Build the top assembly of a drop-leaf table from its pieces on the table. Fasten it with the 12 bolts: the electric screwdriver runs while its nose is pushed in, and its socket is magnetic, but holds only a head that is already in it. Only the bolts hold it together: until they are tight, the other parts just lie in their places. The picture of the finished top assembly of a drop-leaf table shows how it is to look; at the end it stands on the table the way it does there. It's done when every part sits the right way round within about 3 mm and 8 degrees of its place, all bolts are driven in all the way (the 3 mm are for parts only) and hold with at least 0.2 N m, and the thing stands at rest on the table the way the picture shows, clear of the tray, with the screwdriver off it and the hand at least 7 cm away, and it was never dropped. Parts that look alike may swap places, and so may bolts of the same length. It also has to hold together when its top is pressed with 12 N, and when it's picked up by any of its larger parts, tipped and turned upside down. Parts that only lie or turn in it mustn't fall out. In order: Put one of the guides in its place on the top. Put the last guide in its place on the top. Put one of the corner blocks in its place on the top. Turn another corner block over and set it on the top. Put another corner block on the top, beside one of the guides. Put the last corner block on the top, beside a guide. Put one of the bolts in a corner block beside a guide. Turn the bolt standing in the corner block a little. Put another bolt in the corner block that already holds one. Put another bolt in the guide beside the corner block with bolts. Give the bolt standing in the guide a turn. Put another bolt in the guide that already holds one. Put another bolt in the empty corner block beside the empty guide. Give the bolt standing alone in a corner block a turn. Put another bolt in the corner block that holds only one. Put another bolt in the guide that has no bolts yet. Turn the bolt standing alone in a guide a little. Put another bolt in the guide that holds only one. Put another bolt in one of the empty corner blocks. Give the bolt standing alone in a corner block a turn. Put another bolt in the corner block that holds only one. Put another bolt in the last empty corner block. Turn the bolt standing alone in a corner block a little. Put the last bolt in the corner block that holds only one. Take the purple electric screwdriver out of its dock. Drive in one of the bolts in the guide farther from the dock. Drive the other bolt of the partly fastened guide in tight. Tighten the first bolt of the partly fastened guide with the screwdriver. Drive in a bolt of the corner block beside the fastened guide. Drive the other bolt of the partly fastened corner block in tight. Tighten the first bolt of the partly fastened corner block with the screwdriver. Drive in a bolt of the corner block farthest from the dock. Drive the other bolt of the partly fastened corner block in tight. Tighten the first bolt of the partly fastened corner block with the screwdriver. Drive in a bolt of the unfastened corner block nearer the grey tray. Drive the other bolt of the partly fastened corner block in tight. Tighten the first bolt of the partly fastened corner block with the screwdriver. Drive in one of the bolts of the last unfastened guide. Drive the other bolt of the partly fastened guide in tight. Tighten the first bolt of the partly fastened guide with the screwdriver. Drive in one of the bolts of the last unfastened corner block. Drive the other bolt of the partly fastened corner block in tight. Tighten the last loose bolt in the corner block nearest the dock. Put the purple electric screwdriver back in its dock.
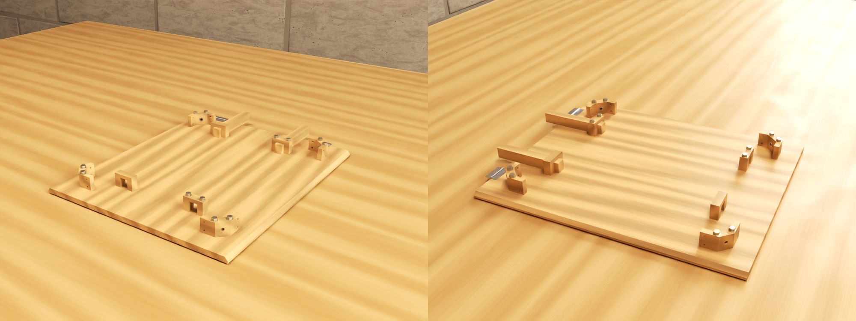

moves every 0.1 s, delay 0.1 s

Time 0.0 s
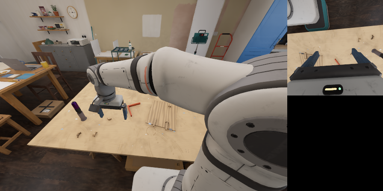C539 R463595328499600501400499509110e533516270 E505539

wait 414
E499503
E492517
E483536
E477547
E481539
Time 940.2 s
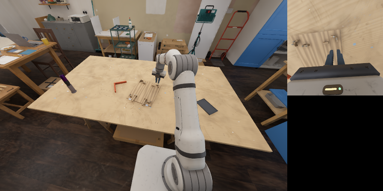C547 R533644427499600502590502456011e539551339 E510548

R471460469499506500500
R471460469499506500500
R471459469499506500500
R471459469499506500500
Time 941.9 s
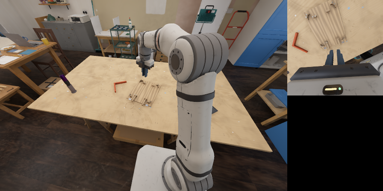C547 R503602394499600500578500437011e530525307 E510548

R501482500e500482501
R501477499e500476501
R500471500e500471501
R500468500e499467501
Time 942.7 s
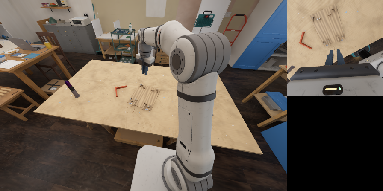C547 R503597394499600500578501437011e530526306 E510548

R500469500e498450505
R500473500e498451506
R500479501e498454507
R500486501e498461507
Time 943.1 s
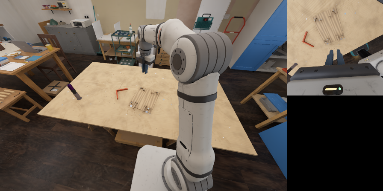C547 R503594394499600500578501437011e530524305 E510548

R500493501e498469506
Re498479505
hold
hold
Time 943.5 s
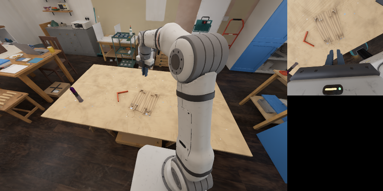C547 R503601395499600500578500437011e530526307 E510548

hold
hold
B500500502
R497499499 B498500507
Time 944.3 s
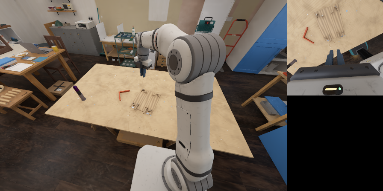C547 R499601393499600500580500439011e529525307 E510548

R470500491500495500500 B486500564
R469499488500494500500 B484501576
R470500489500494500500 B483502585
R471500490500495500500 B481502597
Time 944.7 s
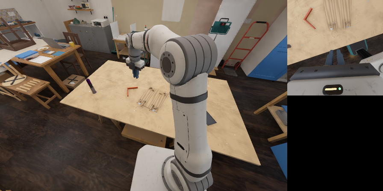C547 R486601389500600500584500446011e525525307 E510548

R471499489500495500500 B480502609
R472499487500494500500 B478503616
R475500489500495500500 B478504623
R477501491500496500500 B477504632
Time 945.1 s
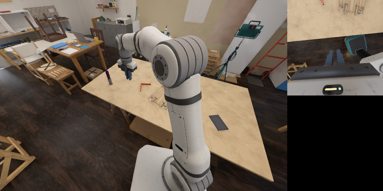C547 R475601385500600500588500453011e521526307 E510548

R479500490500496500500 B477504639
R482498490500496501500 B478506641
R486500495 B479506642
R492500497500499500500 B479505643
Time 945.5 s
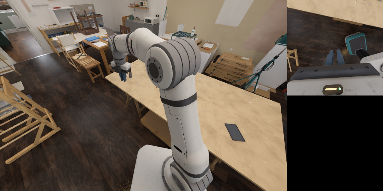C547 R467602381500600499590500457011e518527306 E510548

B482507640
R503499501 B486510631
R507505512499502500500 B483505619
R526499509500504501500 B481502609
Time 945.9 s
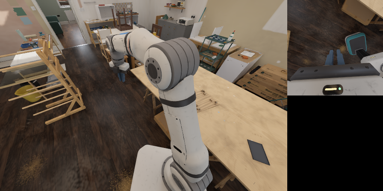C547 R466602381500600499591499458011e516527303 E510548

R530494506501505501500 B483506601
R519503514500505500500 B484507596
R516504513499504499500 B484504587
R523495502501503500500 B489506578
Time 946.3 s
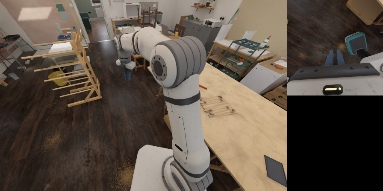C548 R475602385500600499588500452011e521526305 E510548

R522499509501504500500 B493508564
R522506517499506500500 B493506548
R537500513499507500500 B493505535
R539496509500507500500
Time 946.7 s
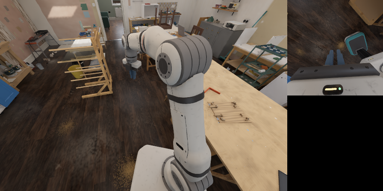C547 R483602389500600499585500447011e523526305 E510548

R529501512500506500500 B500507518
R520502509500504500500 B505507516
R514499503 B511507516
R507500502500501499500 B516507514
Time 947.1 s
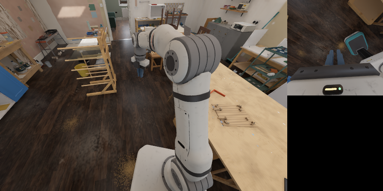C547 R495601393499600499580500440011e527526307 E510548

R503501503500501499500 B522507515
B528507516
R500499499 B534507520
R495501500500499500500 B538507524
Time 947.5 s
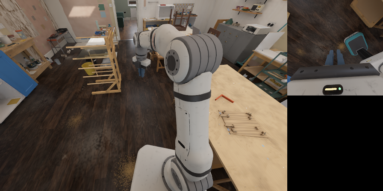C547 R497601394500600500579500439011e528526306 E510548

R492501499 B541507528
R491500496500498500500 B545508533
R490500497500498500500 B548509535
R490501498500498500500 B551509540
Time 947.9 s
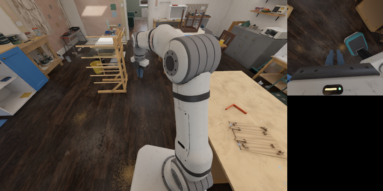C547 R494601393500600500581500441011e527526305 E510548

R491500498500498500500 B552510543
R492500497 B553511544
R493499497 B553512544
R494500499500499500500 B553513545
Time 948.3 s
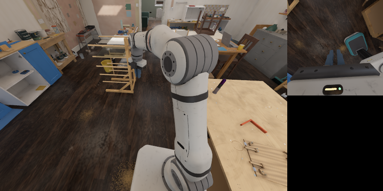C547 R491601392500600500582500443011e525526304 E510548

R496500500 B551514544
R498500500 B549515541
R500500502500501500500 B547516538
R502500502 B544517536
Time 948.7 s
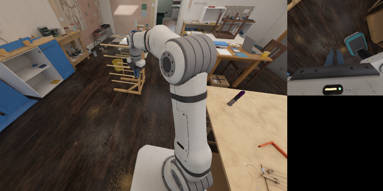C547 R489601391500600500582500443011e524526307 E510548

R503500502500501500500 B541518531
R506500503500502501500 B536518527
R507499503500502500500 B531519521
R509499504500502500500 B526520515
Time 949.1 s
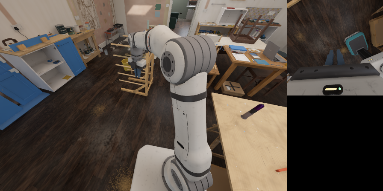C547 R491601393499600500581500441011e525526306 E510548

R510500504500503500500 B521521509
R512500504500503500500 B516521503
R513500504500503500500 B511522496
R513499504500503500500
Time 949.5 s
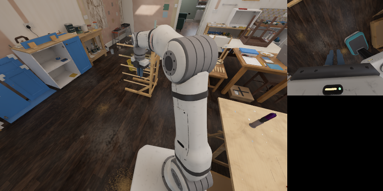C547 R496602395500600499579500438011e526526308 E510548

R513499504500503500500 B504523487
R513500503500503500500 B504522484
R511500502 B507522478
R512500503500502500500 B509521470
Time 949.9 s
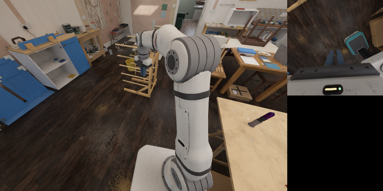C547 R501602396500600499576500435011e528526309 E510548

R517500505500503500500 B511521458
R525500506500505500500 B512521445
R529500505500505500500 B514520433
R531500505500506500500 B515519422
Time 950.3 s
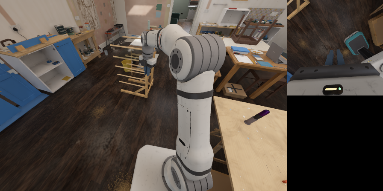C547 R509601398499600499573500431011e530526309 E510548

R530500505500506500500 B517518411
R531500505500506500500 B518517399
R531500503500505500500 B520516390
R529500502500505500500 B521514382
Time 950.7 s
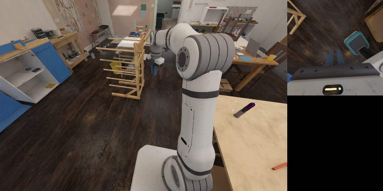C547 R521601400499600499567500426011e534526309 E510548

R527500502500505500500 B521512373
R527500501500504499500 B521510365
R525500499500504499500 B522507361
R521500499 B523504360
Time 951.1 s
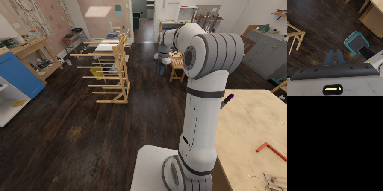C547 R533601401500600499562500422011e538525308 E510548

R517500499500502500500 B523502358
R512499497 B523498356
R510499496 B525493361
R508501498 B525491366
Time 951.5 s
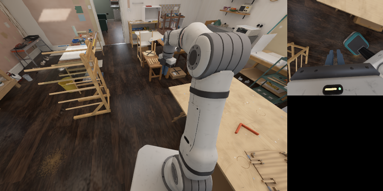C547 R539601400500600499560500420011e540525308 E510548

R499500498500499500500 B524491369
R491498495501498500500 B526485382
R487500497500496500500 B529480401
R484503500500495501500 B524484405
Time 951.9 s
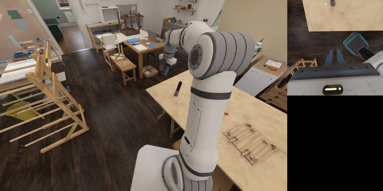C547 R539601399500600500562500421011e540524306 E511548

R473498494500495500500 B522482409
R479498495501495500500 B523475428
R491502500500496500500 B521473424
R494500497 B518474416
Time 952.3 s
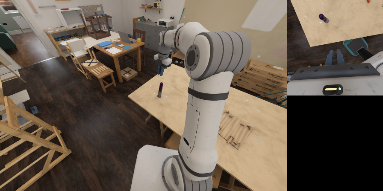C547 R530602397499600500567500426011e537524305 E510548

R498497494 B520469424
R506501499500499500500 B519466430
R502502500 B515467430
R491498494500498500500 B515464437
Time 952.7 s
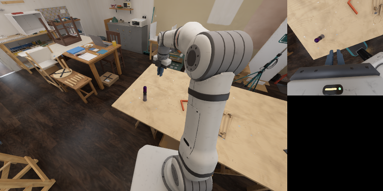C547 R529602396499600500568500427011e537524304 E510548

R491499496500497500500 B514460450
R492501498500496500500 B510460451
R488499496500497500500 B507459455
R489499495500497500500 B507455466
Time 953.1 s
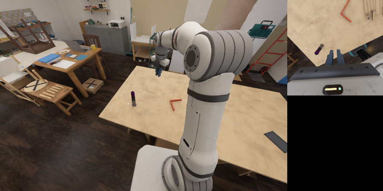C547 R526601395500600500572500430011e537523304 E510548

R490501497500497500500 B505454473
R487501497500497500500 B502454477
R484499495500497500500 B500453486
R484499495500496500500 B499451495
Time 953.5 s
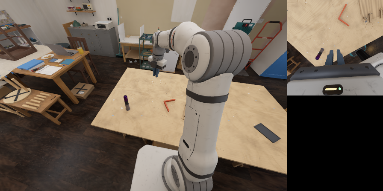C547 R522602394500600500574500433011e537523304 E510548

R485500496500496500500
R488499496
R493499497500499500500
hold
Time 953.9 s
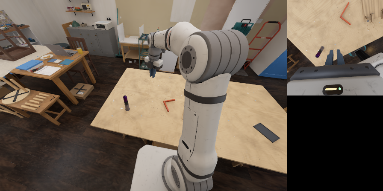C547 R516601393500600500577500436011e535523303 E510548

hold
hold
hold
R500500500
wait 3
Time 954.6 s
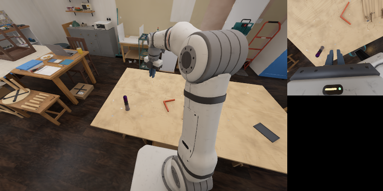C547 R516601392500600500577500437011e535523303 E510548

B500500500 E498500
E481500
E452500
R501500500 E421500
R502499499 E401500
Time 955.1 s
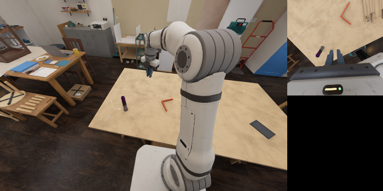C547 R506602393500600500581500441011e530523305 E507548

E403500
E427500
hold
hold
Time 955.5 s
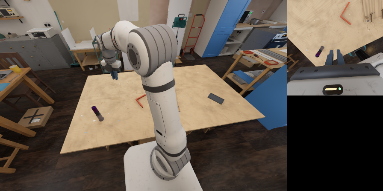C547 R447601384500600500597500476011e502523311 E485548

hold
hold
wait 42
R500500500500500500540
R499495499500500500540
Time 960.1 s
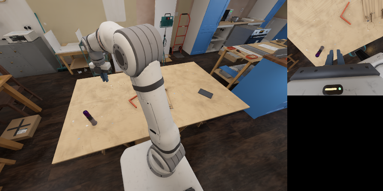C547 R437601380500600500598500482011e497522311 E481548

R497487498500499500540
R489493494500497500540
R478511488500494500532
R468529483500492500500
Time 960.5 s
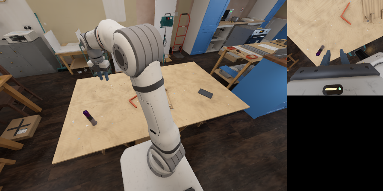C547 R436598379500600500599500484035e496522311 E481548

R465535481500492500500
R465535480500492501500
R465536480500491501500
R465537481500491500500
